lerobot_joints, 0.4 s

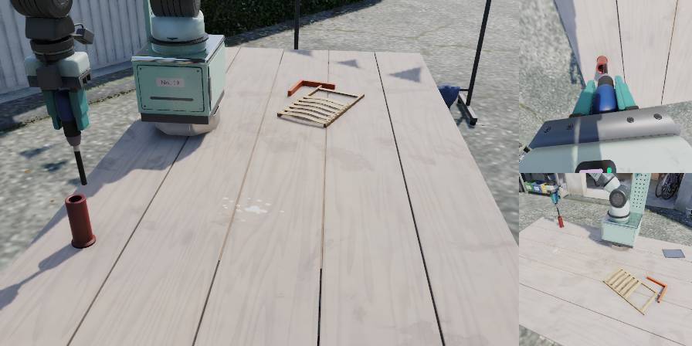R joints 89 45 -11 76 10 62 -11, -50 -602 260, 2 3 -100, 100 -2 2, 35. Camera 402 -1425 634, -11 87 -48, 99 13 0
{"j1.pos": 89.0, "j2.pos": 44.8, "j3.pos": -10.9, "j4.pos": 76.2, "j5.pos": 10.0, "j6.pos": 61.6, "j7.pos": -11.0, "grip.pos": 37}

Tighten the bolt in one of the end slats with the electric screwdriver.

{"j1.pos": 87.3, "j2.pos": 34.9, "j3.pos": -5.6, "j4.pos": 93.6, "j5.pos": 8.9, "j6.pos": 57.1, "j7.pos": -23.4, "grip.pos": 0}
